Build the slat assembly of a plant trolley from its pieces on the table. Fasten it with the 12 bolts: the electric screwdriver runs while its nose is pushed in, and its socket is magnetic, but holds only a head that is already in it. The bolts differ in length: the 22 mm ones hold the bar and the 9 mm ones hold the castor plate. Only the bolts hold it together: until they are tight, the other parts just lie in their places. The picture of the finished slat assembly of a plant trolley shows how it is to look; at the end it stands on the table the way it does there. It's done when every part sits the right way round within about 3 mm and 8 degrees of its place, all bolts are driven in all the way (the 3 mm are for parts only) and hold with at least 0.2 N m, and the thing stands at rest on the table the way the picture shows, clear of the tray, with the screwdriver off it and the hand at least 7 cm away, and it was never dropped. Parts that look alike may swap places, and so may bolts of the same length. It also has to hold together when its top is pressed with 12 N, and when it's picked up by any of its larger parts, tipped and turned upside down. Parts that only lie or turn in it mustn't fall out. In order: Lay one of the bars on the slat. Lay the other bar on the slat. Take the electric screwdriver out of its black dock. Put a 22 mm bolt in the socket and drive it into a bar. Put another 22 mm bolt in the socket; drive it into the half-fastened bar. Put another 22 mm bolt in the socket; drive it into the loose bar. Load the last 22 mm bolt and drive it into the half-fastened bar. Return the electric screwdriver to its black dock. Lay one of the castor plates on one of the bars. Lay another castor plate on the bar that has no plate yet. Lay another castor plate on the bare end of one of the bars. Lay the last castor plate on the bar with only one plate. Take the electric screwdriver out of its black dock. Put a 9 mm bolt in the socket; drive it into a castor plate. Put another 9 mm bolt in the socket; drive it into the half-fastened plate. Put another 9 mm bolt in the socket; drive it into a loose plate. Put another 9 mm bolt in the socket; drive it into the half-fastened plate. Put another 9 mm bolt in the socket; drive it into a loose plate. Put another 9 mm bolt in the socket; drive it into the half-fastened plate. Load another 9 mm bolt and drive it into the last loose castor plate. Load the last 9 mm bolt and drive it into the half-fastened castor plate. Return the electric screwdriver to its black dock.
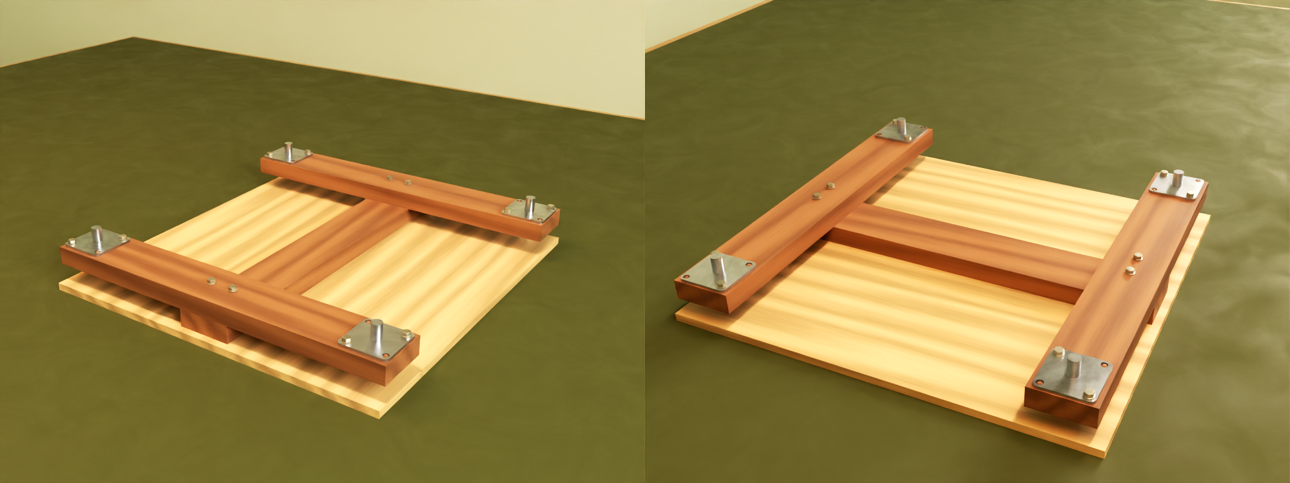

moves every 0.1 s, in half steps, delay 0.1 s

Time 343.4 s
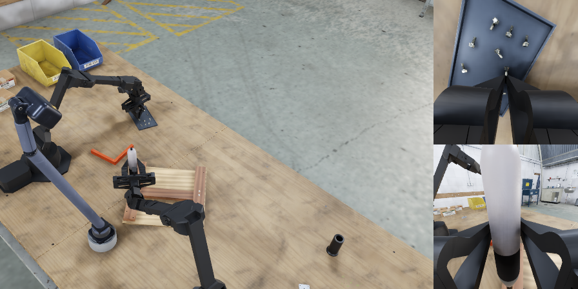C543 R448788523480502598598505520032 L435834635502600500438501421002

R496514496
hold
hold
R494514494
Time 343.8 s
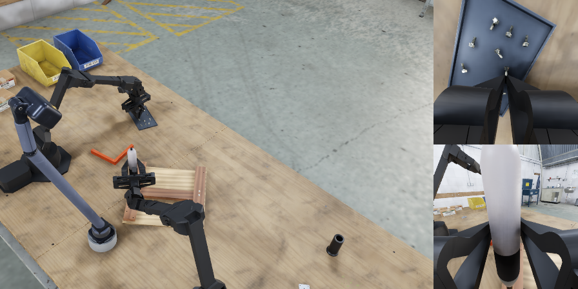C543 R448789523480502598598505520032 L435834635502600500438501421002

hold
hold
hold
hold
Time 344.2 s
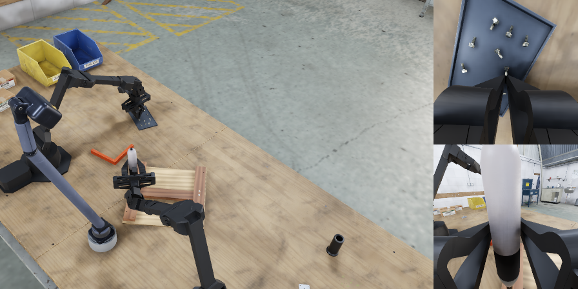C543 R448789523480501598598505520032 L435834635502600500438501421002

hold
R494500494499498501500
R496478493503498506500
R496462493506498506500
R496450496507498507500
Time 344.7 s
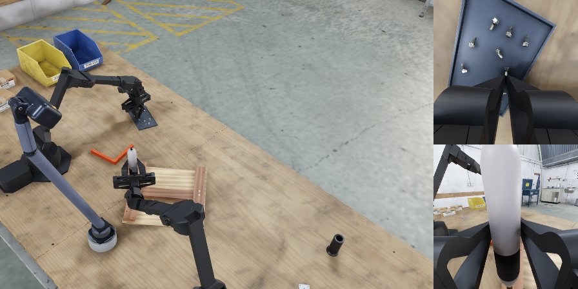C543 R448788523480501598598505520032 L435834635502600500438501421002

R493456498
R493466498
R494484497501498504500
R496506496499498501500
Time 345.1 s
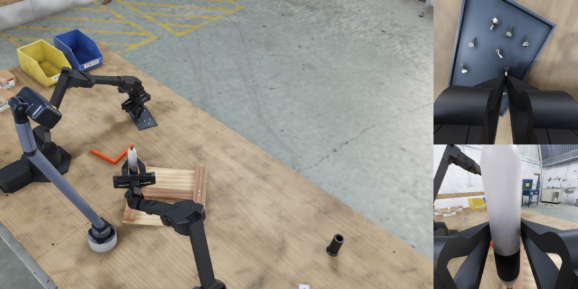C543 R448788523480501598598505520032 L435834635502600500438501421002

R497518494497498500500
R496526493494498500500
R496526493
R496524496
hold
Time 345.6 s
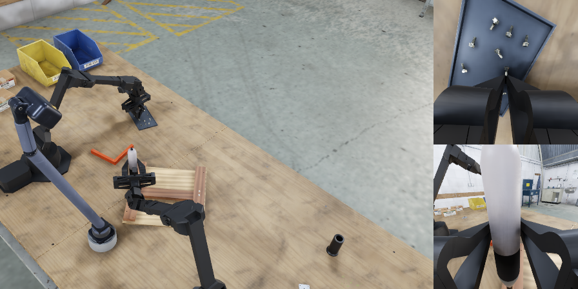C543 R448788523479501598598505520032 L435834635502600500438501421002

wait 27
L499498504
L503478509503500497500
L505458511506500494500
L507440513
